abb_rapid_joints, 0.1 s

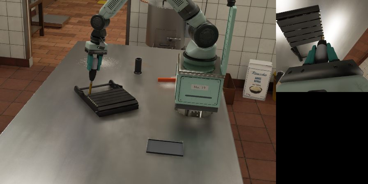R joints -15 38 -11 106 22 31 43, 497 49 187, 11 9 -99, 80 58 14, 34. Camera 143 1740 874, 7 -90 -42, -99 -11 6
MoveAbsJ [-15.4,38.2,-11.1,105.9,22.1,31.1,42.9], vmax, fine, tool0;
g_MoveTo 33.8;

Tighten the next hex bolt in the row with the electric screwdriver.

MoveAbsJ [-20.3,42.3,-16.1,97.0,17.6,41.6,49.5], vmax, fine, tool0;
g_MoveTo 0.0;
